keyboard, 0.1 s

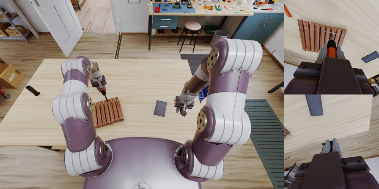R 231 677 331, -1 100 -1, 99 1 -14, 12. L -300 737 533, 0 100 -1, 95 1 31, 31. Base. Camera 1731, 0 83 55, 100 0 0

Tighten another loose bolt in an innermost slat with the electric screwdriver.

L> a12 f1 s3 x31
